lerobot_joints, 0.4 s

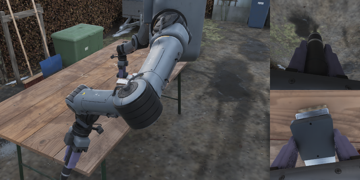R joints 14 35 63 32 -8 -69 135, 244 -763 116, 0 0 -100, -27 -96 0, 68. L joints 55 70 -86 119 -60 -48 159, 405 370 293, 37 21 -90, -50 86 0, 33. Torso joints 654. Base. Camera 178 1063 975, -2 -88 -48, -100 2 0
{"right_j1.pos": 13.7, "right_j2.pos": 35.0, "right_j3.pos": 62.8, "right_j4.pos": 31.6, "right_j5.pos": -7.9, "right_j6.pos": -68.6, "right_j7.pos": 135.4, "right_grip.pos": 73, "left_j1.pos": 55.4, "left_j2.pos": 69.7, "left_j3.pos": -86.1, "left_j4.pos": 119.4, "left_j5.pos": -60.3, "left_j6.pos": -47.9, "left_j7.pos": 159.4, "left_grip.pos": 35, "t1.pos": 653.6, "forward.pos": 0.0, "left.pos": 0.0, "turn_left.pos": 0.0}

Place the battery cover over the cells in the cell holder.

{"right_j1.pos": 13.8, "right_j2.pos": 35.0, "right_j3.pos": 62.6, "right_j4.pos": 31.1, "right_j5.pos": -7.7, "right_j6.pos": -68.1, "right_j7.pos": 135.3, "right_grip.pos": 62, "left_j1.pos": 55.5, "left_j2.pos": 69.9, "left_j3.pos": -86.1, "left_j4.pos": 119.5, "left_j5.pos": -60.4, "left_j6.pos": -48.0, "left_j7.pos": 159.5, "left_grip.pos": 0, "t1.pos": 653.5, "forward.pos": -0.3, "left.pos": -0.2, "turn_left.pos": 0.0}
